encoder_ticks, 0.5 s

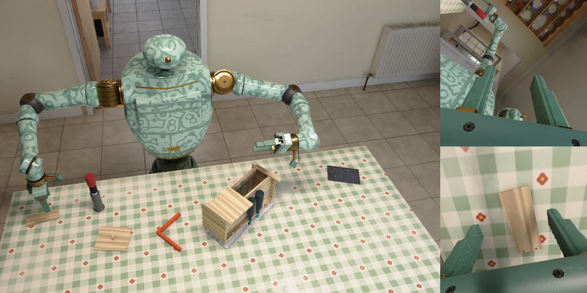R joints 116 96 -126 103 -121 86 -115, 346 -543 87, -1 0 -100, 99 14 -1, 79. L joints 46 77 -40 93 -38 95 -1, 436 309 331, 0 -100 0, 50 0 86, 44. Torso joints 287. Base. Camera 1484 -54 1318, -73 15 -67, 19 98 1
3373,3145,615,3222,668,3028,738,79,2566,2930,1594,3102,1611,3126,2036,44,287,0,0,2048

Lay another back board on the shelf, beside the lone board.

3368,3142,608,3219,674,3009,746,79,2567,2930,1594,3102,1610,3127,2038,44,287,0,0,2048
